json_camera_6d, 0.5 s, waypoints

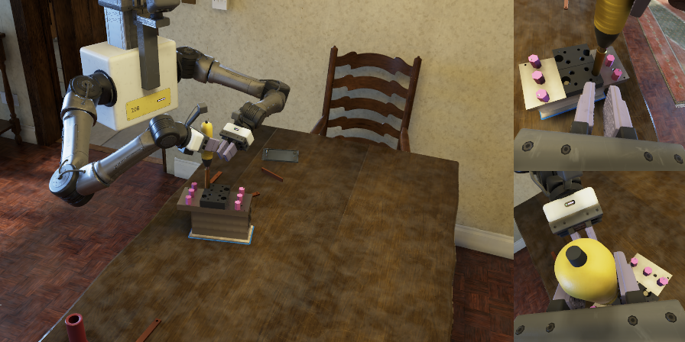R -143 -86 1582, 66 14 74, 64 41 -65, 35. L -104 -54 1679, -52 77 -38, -82 -32 47, 15. Base. Camera 1046, 4 -86 -51
{"right": {"position": [-0.143, -0.086, 1.582], "rotation": [0.392, -0.902, -0.180, 0.645, 0.409, -0.646], "gripper": 0.035}, "left": {"position": [-0.104, -0.054, 1.679], "rotation": [-0.240, -0.560, -0.793, -0.822, -0.317, 0.473], "gripper": 0.015}, "base": [0.000, 0.000, 0.000]}

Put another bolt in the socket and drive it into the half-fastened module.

{"right": {"position": [-0.143, -0.079, 1.586], "rotation": [0.393, -0.902, -0.179, 0.644, 0.409, -0.646], "gripper": 0.020}, "left": {"position": [-0.104, -0.054, 1.679], "rotation": [-0.240, -0.560, -0.793, -0.822, -0.317, 0.473], "gripper": 0.015}, "base": [0.000, 0.000, 0.000]}
